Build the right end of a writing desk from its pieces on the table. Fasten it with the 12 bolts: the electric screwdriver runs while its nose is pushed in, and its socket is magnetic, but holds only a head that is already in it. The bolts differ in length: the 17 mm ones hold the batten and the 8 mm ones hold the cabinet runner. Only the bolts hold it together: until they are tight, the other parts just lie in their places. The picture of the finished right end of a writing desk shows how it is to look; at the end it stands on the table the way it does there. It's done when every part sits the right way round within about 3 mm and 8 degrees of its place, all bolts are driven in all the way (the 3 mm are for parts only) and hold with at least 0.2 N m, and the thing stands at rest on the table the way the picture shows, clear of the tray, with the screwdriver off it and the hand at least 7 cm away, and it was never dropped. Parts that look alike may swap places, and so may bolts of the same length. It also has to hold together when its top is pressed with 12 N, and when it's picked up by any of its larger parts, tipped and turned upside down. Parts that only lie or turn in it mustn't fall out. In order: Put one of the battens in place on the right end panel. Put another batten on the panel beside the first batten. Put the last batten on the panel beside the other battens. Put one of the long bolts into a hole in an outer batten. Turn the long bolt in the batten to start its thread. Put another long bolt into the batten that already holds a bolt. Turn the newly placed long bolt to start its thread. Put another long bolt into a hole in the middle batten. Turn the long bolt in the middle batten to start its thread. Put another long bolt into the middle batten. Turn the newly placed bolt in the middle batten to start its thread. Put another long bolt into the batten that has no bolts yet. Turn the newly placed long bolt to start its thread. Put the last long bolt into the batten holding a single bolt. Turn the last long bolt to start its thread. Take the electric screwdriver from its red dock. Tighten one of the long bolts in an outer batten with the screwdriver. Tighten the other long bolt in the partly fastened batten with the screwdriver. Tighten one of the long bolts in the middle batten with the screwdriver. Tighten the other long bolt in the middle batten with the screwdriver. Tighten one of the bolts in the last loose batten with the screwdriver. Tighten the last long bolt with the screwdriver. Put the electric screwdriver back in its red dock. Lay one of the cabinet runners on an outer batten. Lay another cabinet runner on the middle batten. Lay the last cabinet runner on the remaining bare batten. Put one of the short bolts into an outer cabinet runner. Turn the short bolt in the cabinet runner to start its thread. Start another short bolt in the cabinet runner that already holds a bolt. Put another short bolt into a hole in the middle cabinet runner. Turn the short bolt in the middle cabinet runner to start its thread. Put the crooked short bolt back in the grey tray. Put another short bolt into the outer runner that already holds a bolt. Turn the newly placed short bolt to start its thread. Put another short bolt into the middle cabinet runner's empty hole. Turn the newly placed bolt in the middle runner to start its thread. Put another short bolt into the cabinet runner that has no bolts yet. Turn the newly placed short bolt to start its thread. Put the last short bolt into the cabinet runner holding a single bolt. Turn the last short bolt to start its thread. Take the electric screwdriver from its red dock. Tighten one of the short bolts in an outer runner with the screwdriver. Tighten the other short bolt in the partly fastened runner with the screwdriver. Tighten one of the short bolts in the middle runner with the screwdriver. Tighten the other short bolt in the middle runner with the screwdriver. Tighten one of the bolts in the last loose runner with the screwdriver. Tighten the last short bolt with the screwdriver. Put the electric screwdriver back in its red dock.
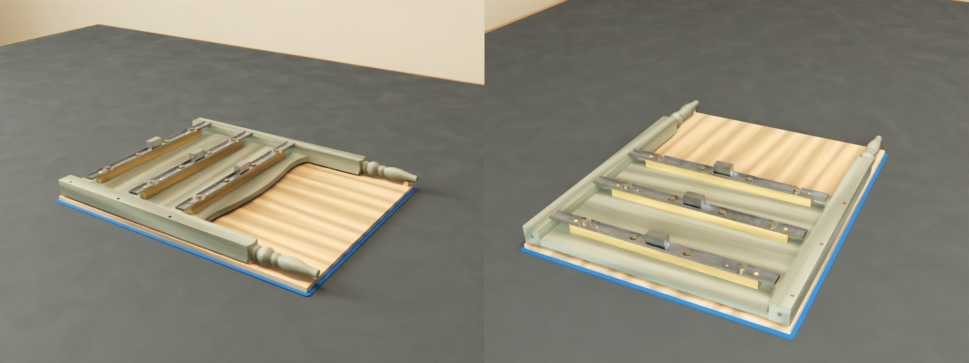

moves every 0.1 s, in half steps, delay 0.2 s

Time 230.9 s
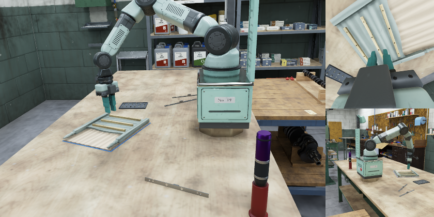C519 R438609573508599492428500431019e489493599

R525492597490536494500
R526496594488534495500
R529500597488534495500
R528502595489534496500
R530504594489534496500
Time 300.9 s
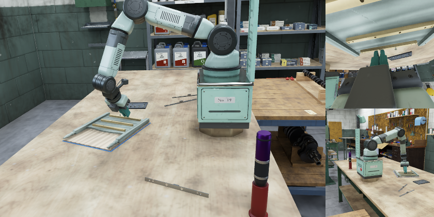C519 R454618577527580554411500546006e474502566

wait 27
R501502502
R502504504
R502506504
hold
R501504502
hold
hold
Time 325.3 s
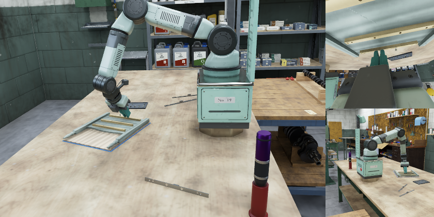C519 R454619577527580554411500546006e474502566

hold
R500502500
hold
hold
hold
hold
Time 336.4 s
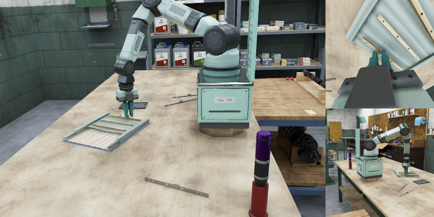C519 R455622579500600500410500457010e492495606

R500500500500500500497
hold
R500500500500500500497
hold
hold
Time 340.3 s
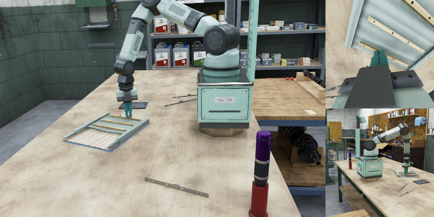C519 R455622579500600500400500494006e491494603

R500500500500594500500
R500502500502594499500
R500502500502594499500
R500502500500592500500
R500500500500592500500
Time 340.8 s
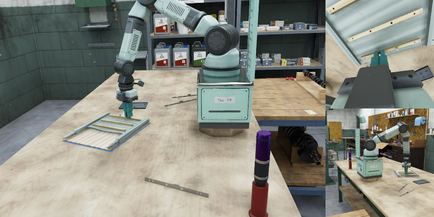C519 R455622579500600500431500572006e487489592

R500502500500592500500
R500502500500592500500
R500502500500592500500
R500500500500590500500
R500500500500592500500
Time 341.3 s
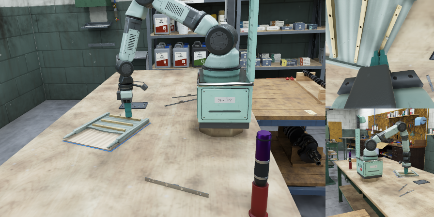C519 R455622579500600500510500599006e485487583

R500502500500590500500
R500502500500592500500
R500502500500592500500
R500502500500590500500
R500502500500592500500
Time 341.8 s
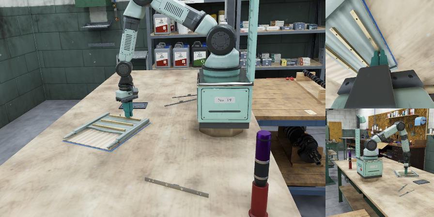C519 R455622579500600500583500556006e483487576

R500502500500592500500
R500502500500590500500
R500502500500590500500
R500502500502592499500
R500502500502592499500
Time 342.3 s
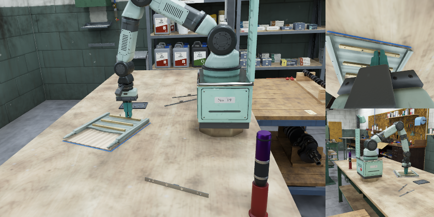C519 R455622579500600499597499474006e482487570

R500502500500592500500
R500502500500592500500
R500500500502592499500
R500502500502592499500
R500502500502590499500
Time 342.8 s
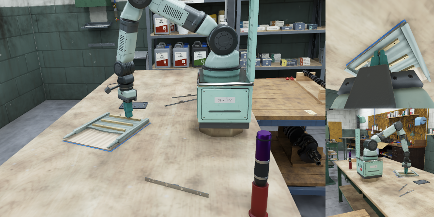C519 R455622579500600499543499410006e481488562

R500502500502590499500
R500500500502592499500
R500500500500592500500
R500502500500586500500
R500502500500566500500
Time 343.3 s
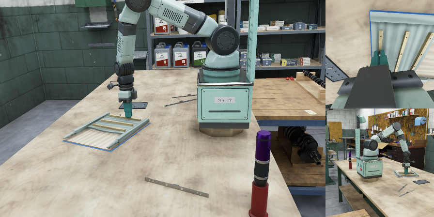C519 R455622579500600500460500408006e479490552

R500502500502542499500
R500502500502520499500
hold
hold
hold
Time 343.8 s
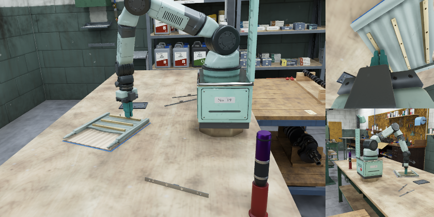C519 R455622579500600500430500429006e479492547

Re495522458
hold
hold
hold
hold
hold
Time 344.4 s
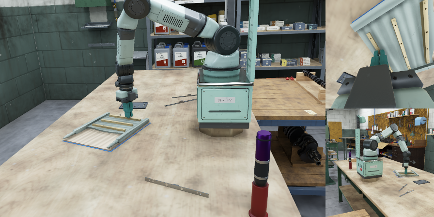C519 R455622579500600500431500428006e478494542

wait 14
R500500500
hold
R500498500
hold
R500496500
hold
hold
hold
hold
hold
hold
hold
hold
hold
R500496500500500500508
hold
hold
hold
hold
hold
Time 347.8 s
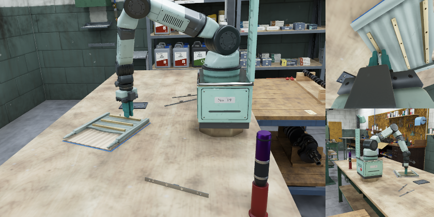C519 R455621579500600500431500428014e479494542

hold
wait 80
R500492500
R501482502
R503472505498490496500
R501464511496476495500
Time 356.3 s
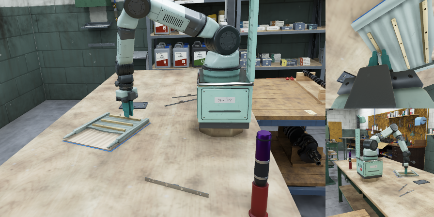C519 R455619579500600500431500428014e479492541

R500464522495460494500
R500468538494448492500
R501474548494442487500
R503476556496438487500
R504484558497438488500
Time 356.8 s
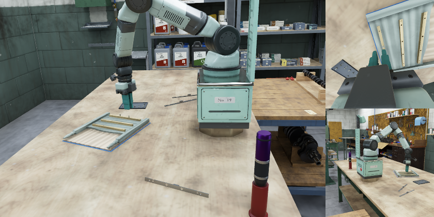C519 R455611587508600497463500407014e480489547

R501486562498438487503
R500492564500440487500
R503494565502440486500
R505498569502438486495
R503500570503438488500
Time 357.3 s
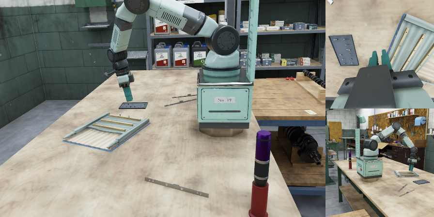C519 R455608602519598503514500401017e478492555

R503504570505438488500
R502508564508438489500
R502510564509440491500
R502512559509444491500
R505516551510448493500
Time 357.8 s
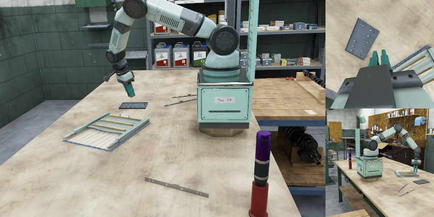C519 R456609622523595523571500429012e476496561

R505518542509452496500
R501518535509458496500
R502518528507466496500
R502516519506474499500
R502512513504480500500
